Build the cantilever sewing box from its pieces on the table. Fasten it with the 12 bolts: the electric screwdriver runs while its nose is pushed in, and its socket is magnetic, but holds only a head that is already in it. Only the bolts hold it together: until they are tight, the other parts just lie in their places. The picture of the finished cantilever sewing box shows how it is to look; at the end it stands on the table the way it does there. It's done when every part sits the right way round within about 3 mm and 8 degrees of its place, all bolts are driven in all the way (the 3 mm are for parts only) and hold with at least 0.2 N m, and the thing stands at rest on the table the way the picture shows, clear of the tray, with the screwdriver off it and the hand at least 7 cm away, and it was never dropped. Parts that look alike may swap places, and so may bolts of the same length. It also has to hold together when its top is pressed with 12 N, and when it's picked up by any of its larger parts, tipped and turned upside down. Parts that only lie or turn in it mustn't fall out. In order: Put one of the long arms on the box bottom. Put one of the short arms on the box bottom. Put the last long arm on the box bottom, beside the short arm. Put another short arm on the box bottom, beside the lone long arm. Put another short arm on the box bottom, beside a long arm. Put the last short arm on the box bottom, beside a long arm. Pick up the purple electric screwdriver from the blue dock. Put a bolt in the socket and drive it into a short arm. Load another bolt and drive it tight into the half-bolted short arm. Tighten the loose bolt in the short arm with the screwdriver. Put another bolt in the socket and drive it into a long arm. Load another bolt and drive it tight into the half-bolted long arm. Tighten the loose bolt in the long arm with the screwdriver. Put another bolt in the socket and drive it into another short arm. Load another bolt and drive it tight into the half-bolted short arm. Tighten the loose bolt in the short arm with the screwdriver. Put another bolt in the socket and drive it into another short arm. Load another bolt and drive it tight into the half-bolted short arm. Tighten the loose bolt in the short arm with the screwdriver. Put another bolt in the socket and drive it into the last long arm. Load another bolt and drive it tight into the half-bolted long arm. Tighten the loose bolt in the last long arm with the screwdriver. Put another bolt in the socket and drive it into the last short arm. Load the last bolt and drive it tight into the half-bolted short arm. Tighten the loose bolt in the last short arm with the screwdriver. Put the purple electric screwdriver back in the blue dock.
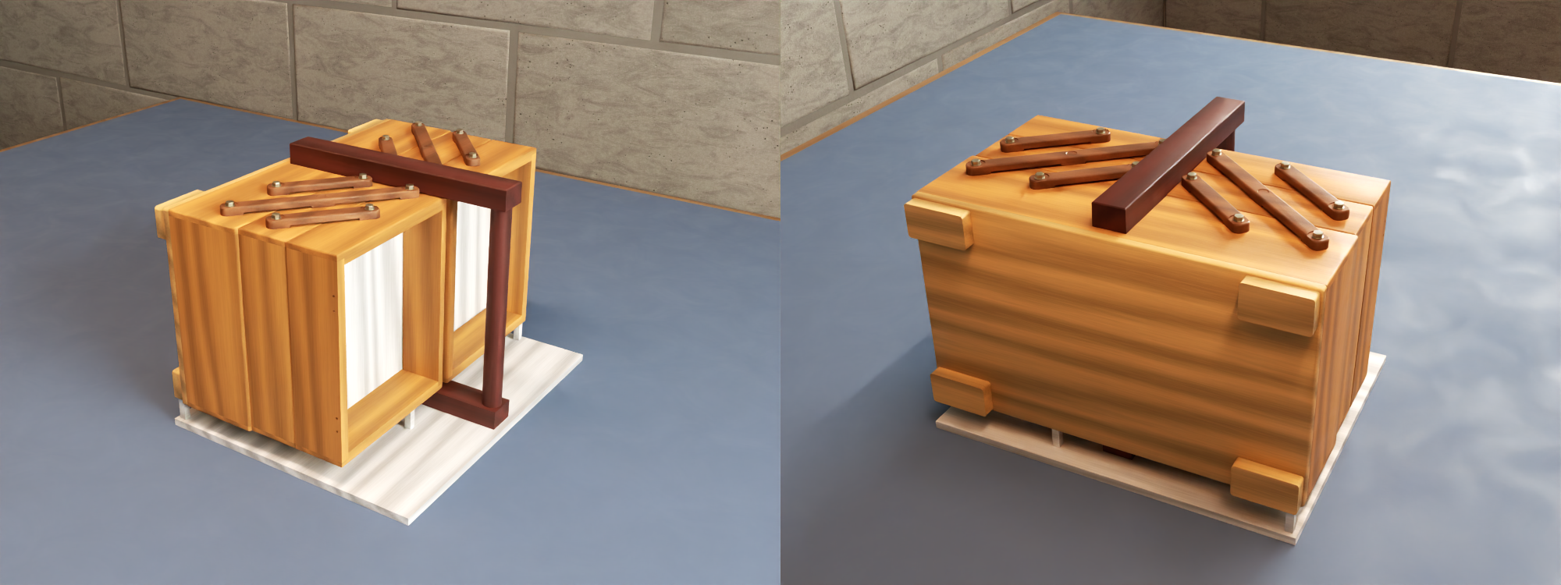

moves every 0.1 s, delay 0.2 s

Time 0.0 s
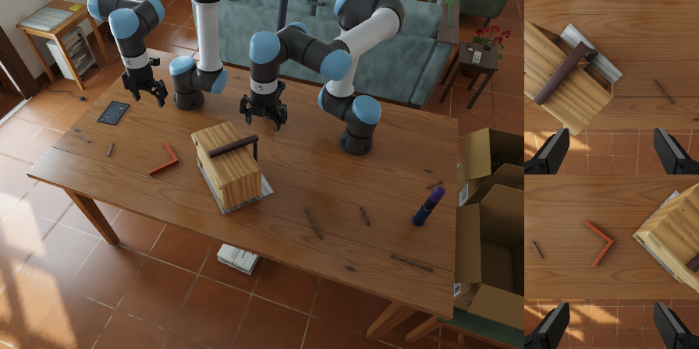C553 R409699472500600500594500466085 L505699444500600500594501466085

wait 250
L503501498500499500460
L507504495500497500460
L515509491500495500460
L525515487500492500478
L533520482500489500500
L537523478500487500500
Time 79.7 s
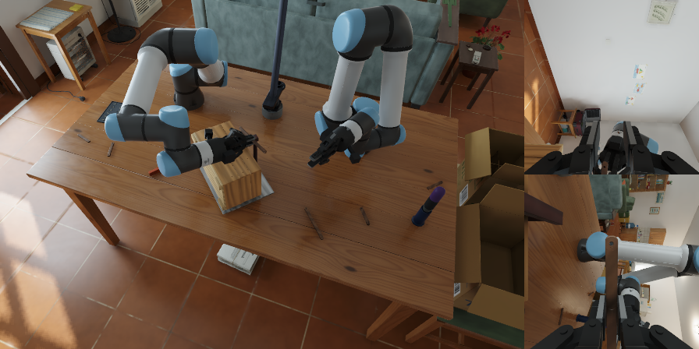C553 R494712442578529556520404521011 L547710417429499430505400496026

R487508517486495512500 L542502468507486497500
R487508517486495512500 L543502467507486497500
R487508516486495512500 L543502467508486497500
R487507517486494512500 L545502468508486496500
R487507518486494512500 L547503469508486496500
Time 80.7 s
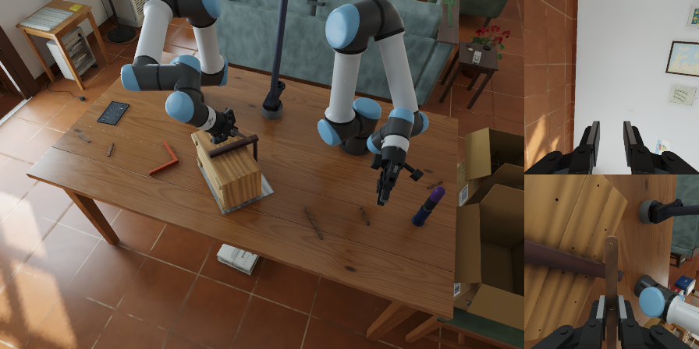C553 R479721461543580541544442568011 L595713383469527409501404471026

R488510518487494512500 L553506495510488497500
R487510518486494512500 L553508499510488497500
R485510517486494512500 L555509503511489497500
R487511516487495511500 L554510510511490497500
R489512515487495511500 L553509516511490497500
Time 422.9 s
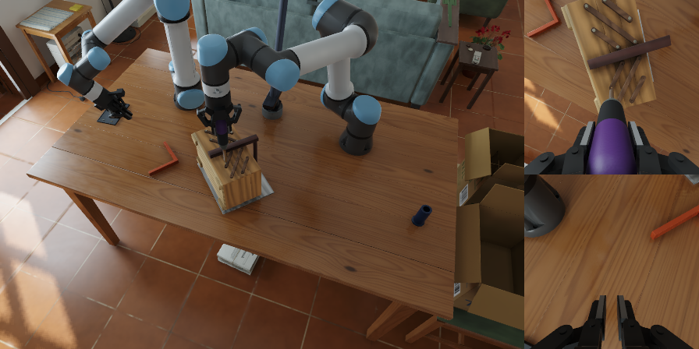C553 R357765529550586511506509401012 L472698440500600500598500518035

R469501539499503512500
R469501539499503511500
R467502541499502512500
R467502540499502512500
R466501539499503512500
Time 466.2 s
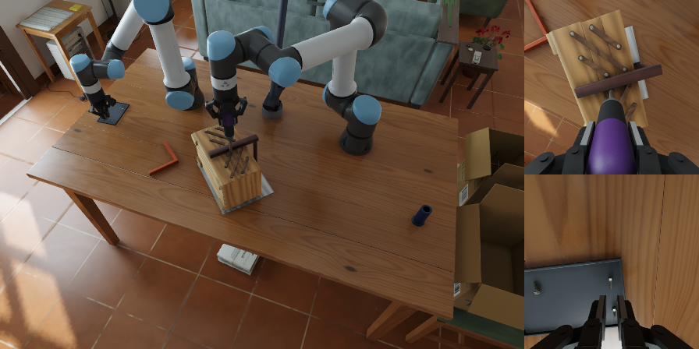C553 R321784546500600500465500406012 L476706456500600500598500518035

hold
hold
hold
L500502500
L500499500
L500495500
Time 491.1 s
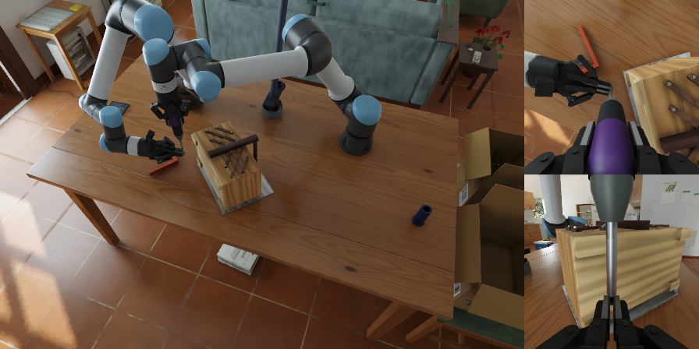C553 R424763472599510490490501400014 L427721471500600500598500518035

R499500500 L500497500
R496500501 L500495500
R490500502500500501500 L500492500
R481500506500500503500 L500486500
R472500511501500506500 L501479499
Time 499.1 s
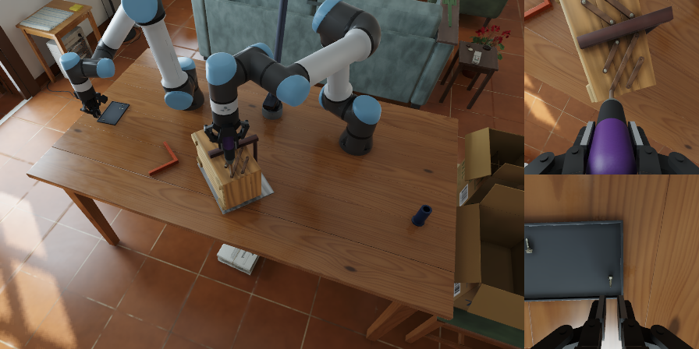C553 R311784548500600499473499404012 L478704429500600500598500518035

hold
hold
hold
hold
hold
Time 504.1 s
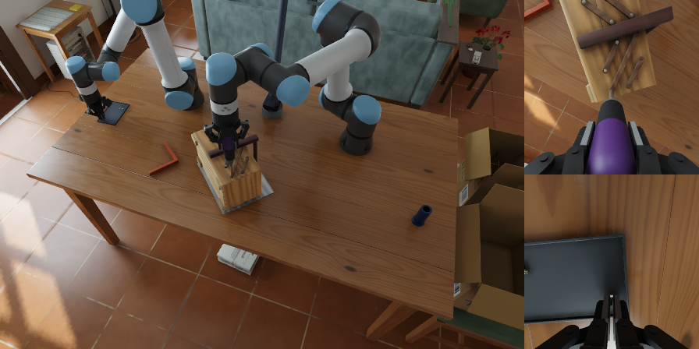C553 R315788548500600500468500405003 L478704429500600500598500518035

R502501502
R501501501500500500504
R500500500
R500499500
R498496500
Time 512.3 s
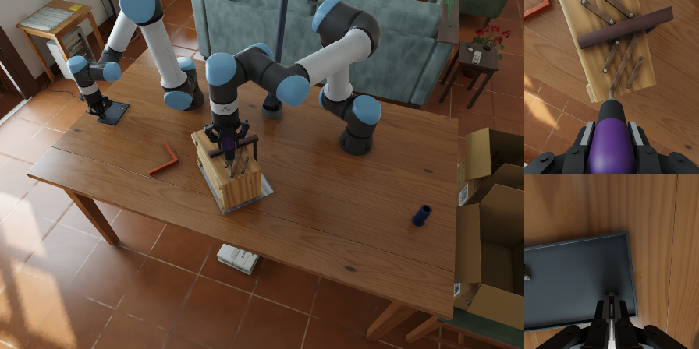C553 R315789550500600500461500408002 L478704429500600500598500518035

R522485483498498491500 L494483505
R531485477497498488500 L483482514
R537486474496497485500 L473483522
R541490472496497484500 L466484528
R543492470496497483500 L462485532
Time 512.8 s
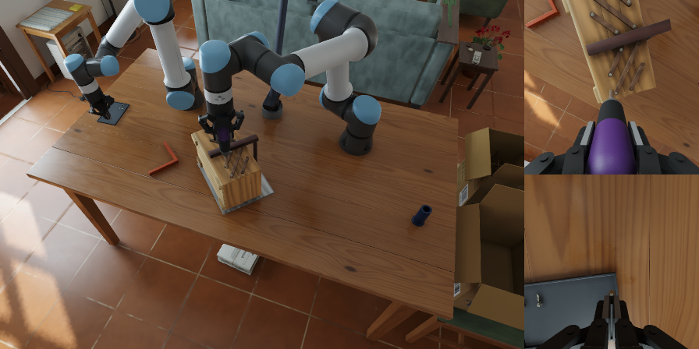C553 R327782541514599497464502407002 L473696433500600500598500518035

R543492470495497483500 L461488531
R543492470495498483500 L461491531
R542491471495498483500 L461492530
R541491470495497482500 L460493531
R540493470495497482500 L460496530
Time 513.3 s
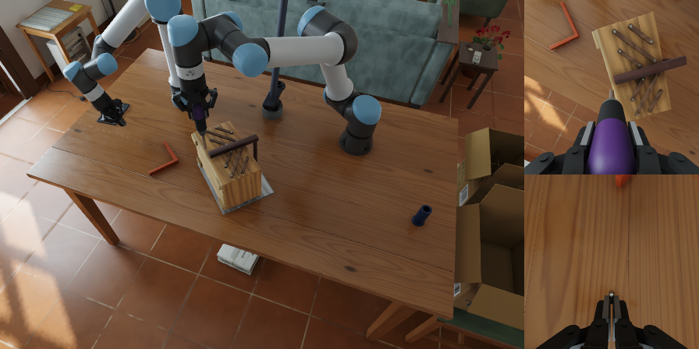C553 R350777525543590491470505405002 L452690450500600500598500518035

R539495470496497483500 L461502530
R539494470496498483500 L465513528
R541493469495498483500 L470524524
R540494468495498483500 L479532515
R541495468495498483500 L486536508
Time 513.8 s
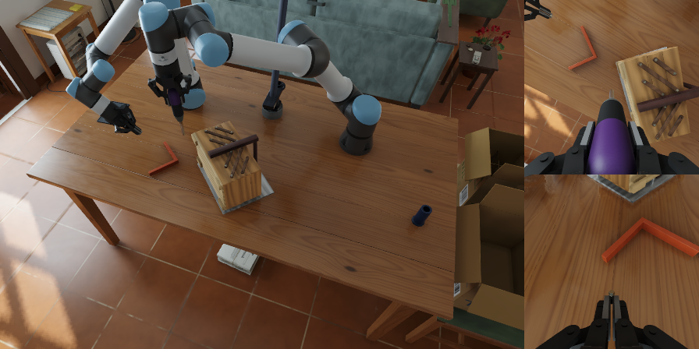C553 R372773509568572489477507403002 L432692466501600500598499518035

R540494470495498483500 L494536503
R540492472495498483500 L499530500
R541492472495498483500 L501522499
R543491471495498483500 L501516499
R541492470496498484500 L501509500
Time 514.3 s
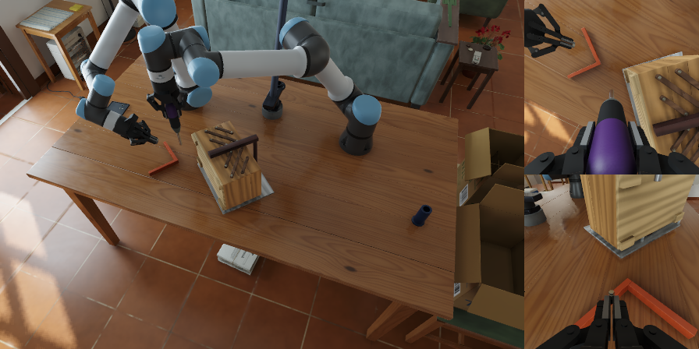C553 R395769492587547488484504401002 L426711470501600500598499518035

R539492469496498484500 L501505500
R536493473496498484500
R531494477496499486500
R525494482497499489500
R518495486498500492500
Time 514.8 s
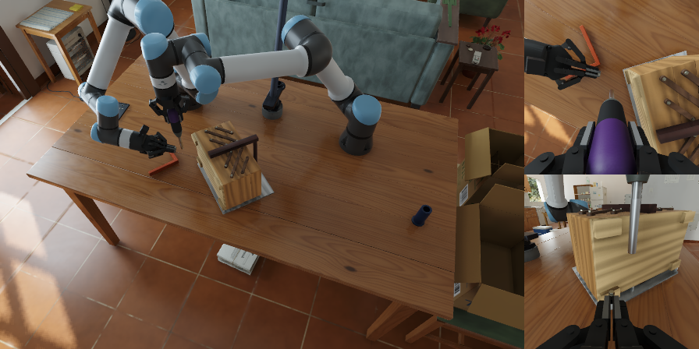C553 R416765477597521491490501400002 L427715470500600500598500518035

R511497491499500495500
R506499496499500497500
R502500498
hold
hold
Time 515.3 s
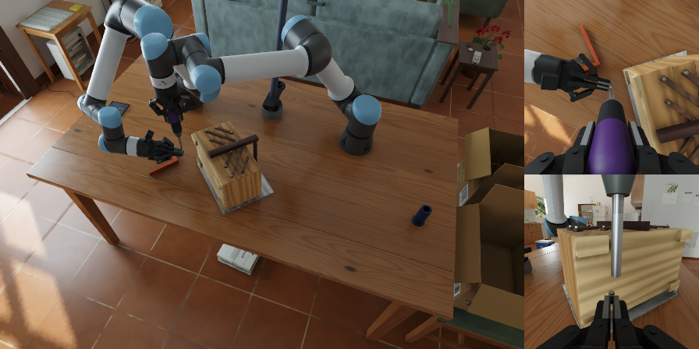C553 R423763471599510491491499400002 L427715470500600500598500518035

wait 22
L499502501
L497508503
L497511503
L498509501
L500505500
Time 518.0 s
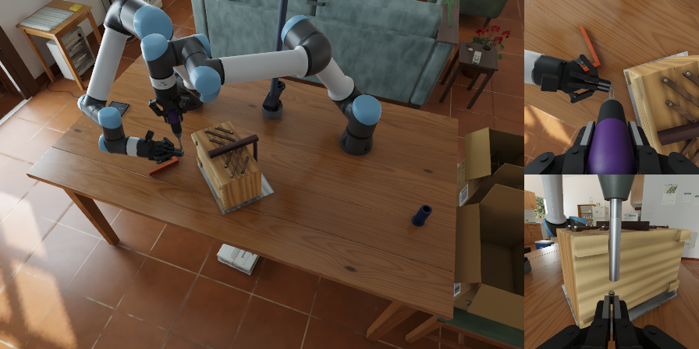C553 R423763471599510491491499400002 L426717470500600500598500518035

L500503500
L500504500
L500505500
hold
L500504500
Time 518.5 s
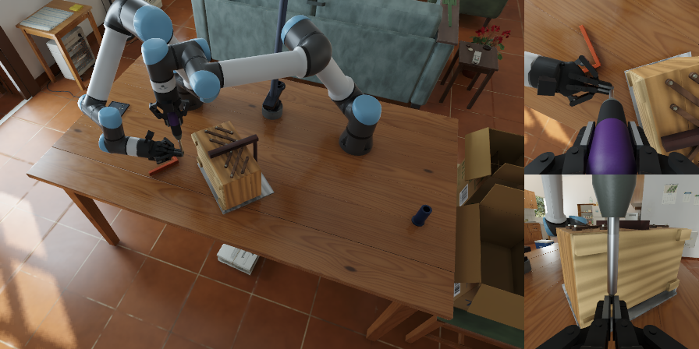C553 R423763471599510491491499400002 L426720471500600500598500518035

R500498500
L500504500
L500504500
L500504500
L500503500
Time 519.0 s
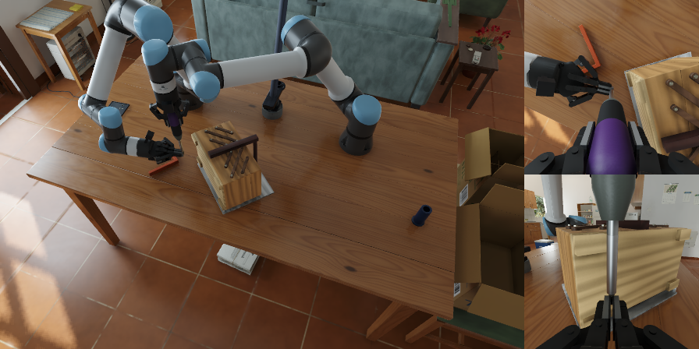C553 R423763471599510491491499400002 L426721471501600500598499518035

hold
L500502500
L500500500
L500499500
L500500500
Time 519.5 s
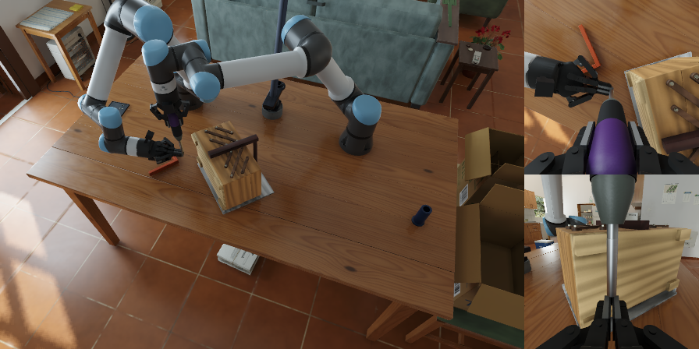C553 R423763471599510491491499400002 L426721471500600500598500518035

L500500500
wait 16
R500500500500500500514
R500500500500500500506
hold
hold
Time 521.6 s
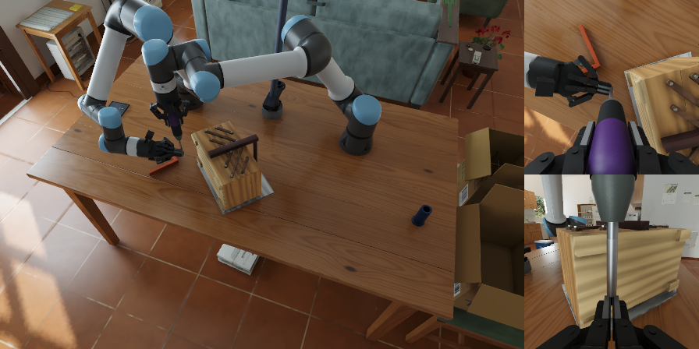C553 R423763471599510491491499400002 L426721471500600500598500518035

L500497500
R497500501 L499496500
R494500502500499500500 L499495500
R488500505498498500500 L500490499
R482500509496496501500 L500483499
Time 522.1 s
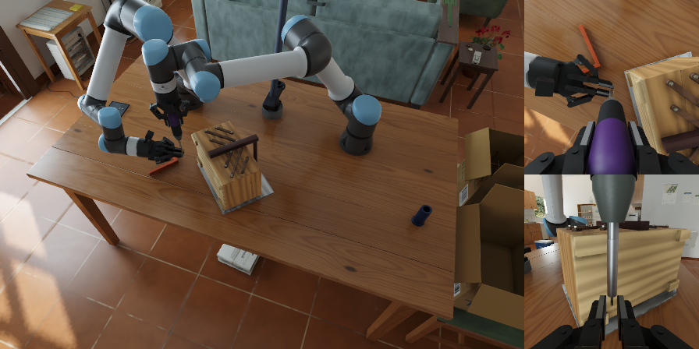C553 R423763471599510491491499400012 L426720471500600500598500518035

R478500514493492502500 L500473500
R477501517491488503500 L501467500
R477501519489487503500 L508461499
R478501520488486504500 L517461497
R479502521488485504500 L528466496
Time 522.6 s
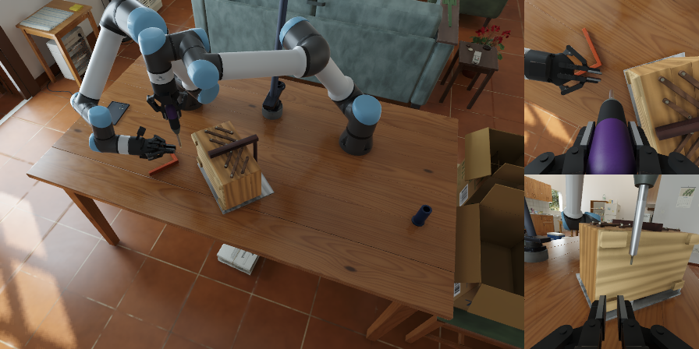C553 R413763477599513501502489401012 L426710471500600500598500518035

R480503521488485504500 L537474496
R480503523488485504500 L544479495
R480503523488485504500 L547482493
R480503523488485504500 L549485492
R481503523488485504500 L549487492
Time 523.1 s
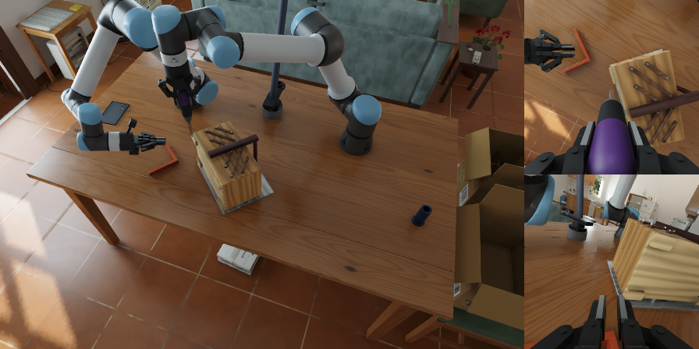C553 R401765489595522522528468409012 L442694468500600500598500518035

R481503523488485504500 L549489492
R481503522488485505500 L549491492
R482503522488486505500 L546496491
R482502523488486504500 L542501491
R481502522488485504500 L532508494
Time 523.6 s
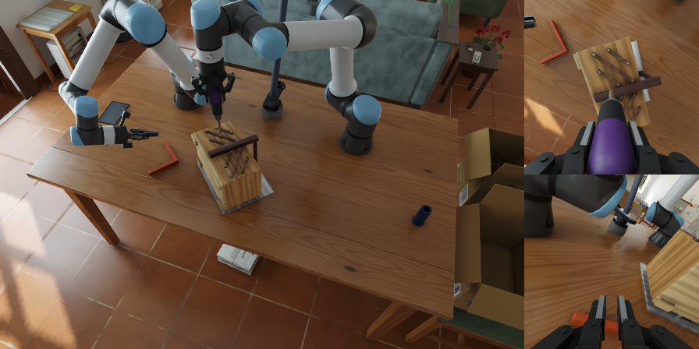C553 R391766502585536539553453429012 L469688464499600500598500518035

R481502520488485505500 L522512497
R481502519488485505500 L512515499
R481502520488485505500 L505514500
R482503521488485505500 L501511501
R482503522488486505500 L500506501
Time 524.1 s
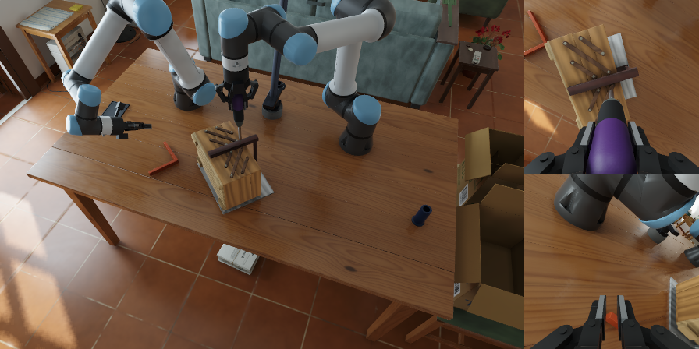C553 R380767514570552549571444458012 L485693461500600500598500518035

R482503522487486505500 L500502501
R483502521487485504500
R482502522488485505500
R482503522488485505500
R483503522488485505500
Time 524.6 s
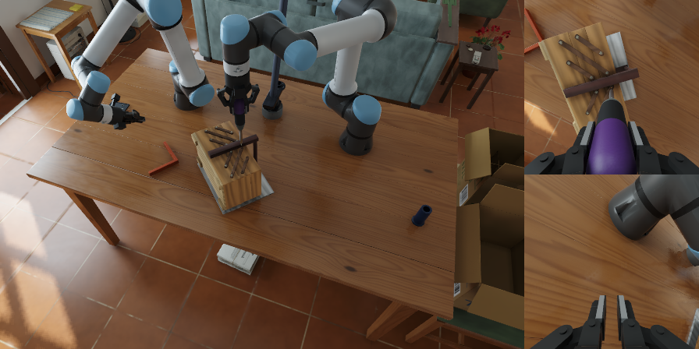C553 R370769525552568551582443491012 L485697461500600500598500518035

R482502522488485505500
R480502522488486505500
R479502521488486505500
R480502521488486505500 L500499500
R481503522488486505500
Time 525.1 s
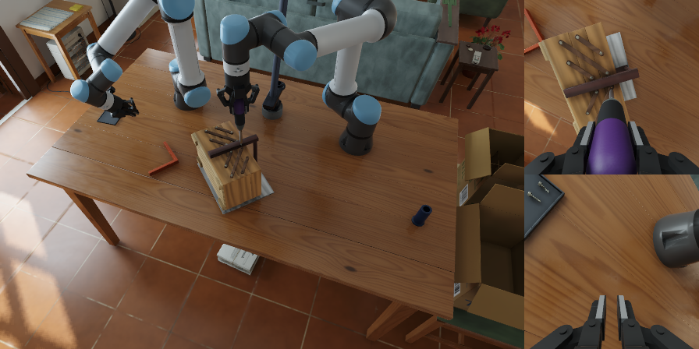C553 R360771538534583545584452526012 L485697461500600500598500518035

R482504522488485505500
R482504521488485505500
R481504520488486505500
R481505520488486505500
R481506520488486505500
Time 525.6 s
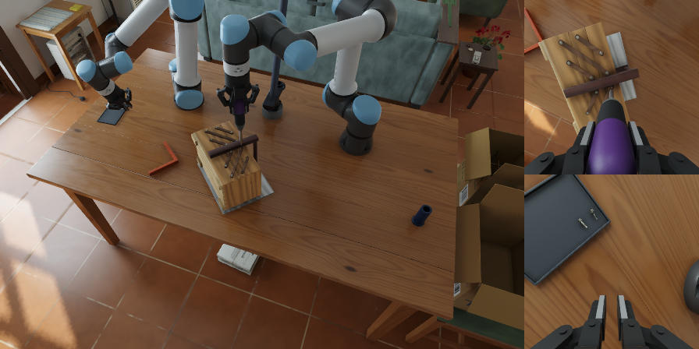C553 R349773550517594531576468557012 L485697461500600500598500518035

R482508519488486505500
R483511517489486504500
R485513515489487504500
R488514512491490504500
R492514509494493503500
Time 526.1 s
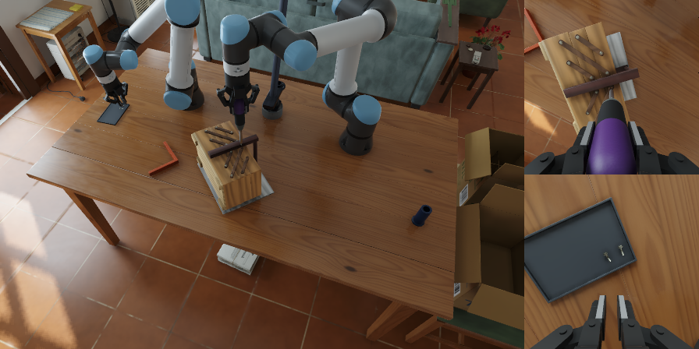C553 R339777560505599511560488579012 L485697461500600500598500518035

R495512505496496502500
R498509502498498502500
R499505501
hold
hold
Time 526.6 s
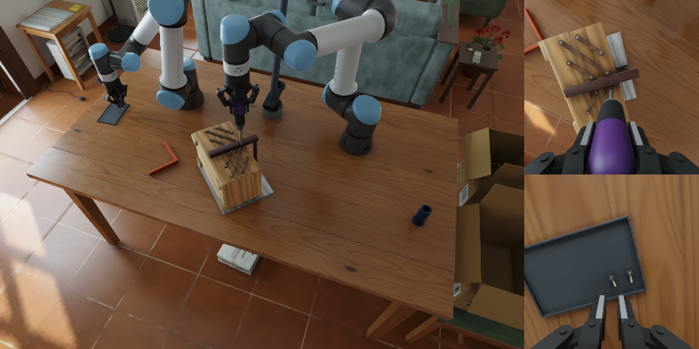C553 R335783564500600501550500587012 L485697461500600500598500518035

hold
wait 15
L500501500
L500503501
L500503501
L500503500
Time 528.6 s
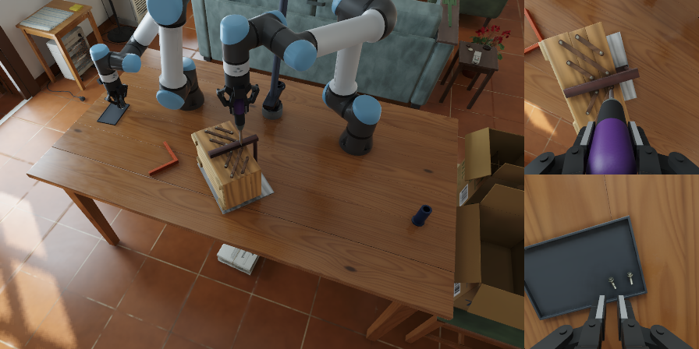C553 R335784565499600501550500587012 L485697461500600500598500518035

L500504500
L500504500
L500504500
L500504500
L500503500
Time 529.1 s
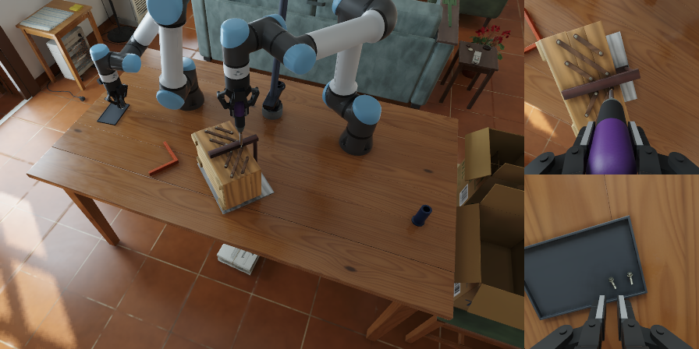C553 R335784565499600501550500587012 L485700461500600500598500518035

L500503500
L500503500
L501503500
L501503500
L500503500
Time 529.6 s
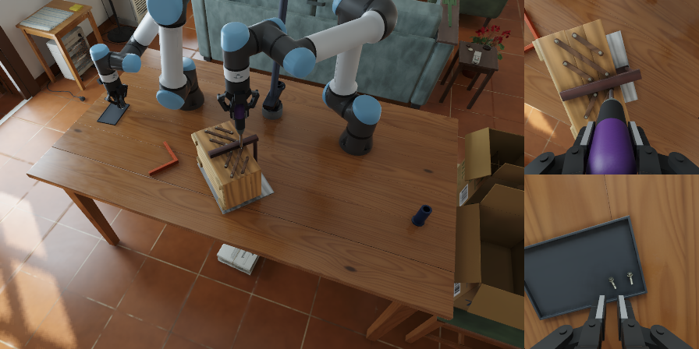C553 R335784565499600501550500587012 L485702461500600500598500518035

L500499500
hold
hold
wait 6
L500499500
L500498500
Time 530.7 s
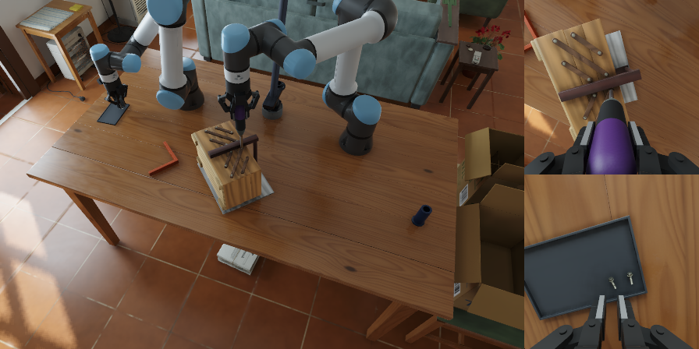C553 R335784565499600501550500587012 L486703461500600500598500518035

hold
L499498500
L499499500
L500501500
L500502500
L500501500
L500499500
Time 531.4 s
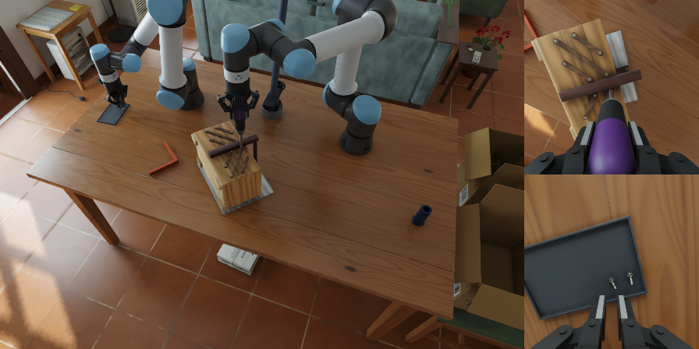C553 R335784565499600501550500587012 L485703461500600500598500518035

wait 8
L500501500
L500503500
L500505500
L500505500
hold
hold
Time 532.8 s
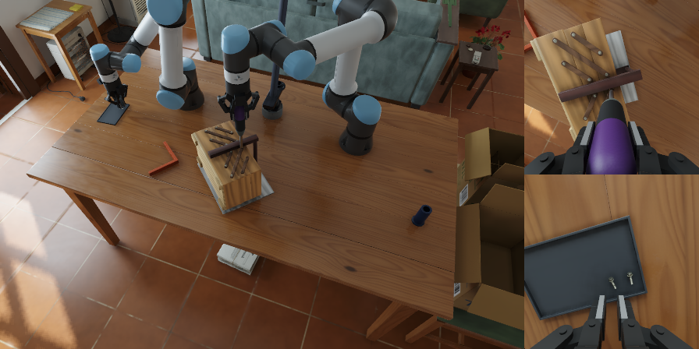C553 R335784565499600501550500587012 L485704461500600500598500518035

hold
hold
hold
hold
hold
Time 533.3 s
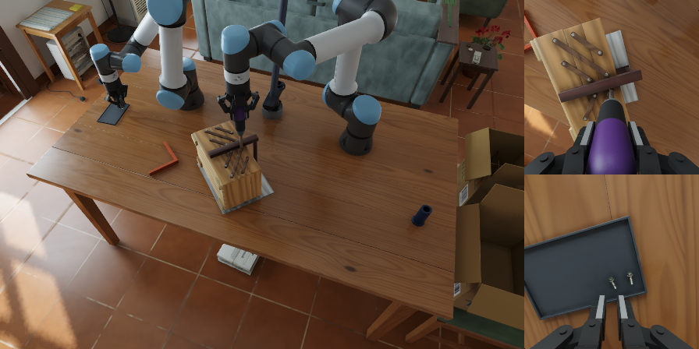C553 R335784565499600501550500587012 L485704461500600500598500518035

hold
hold
hold
hold
hold
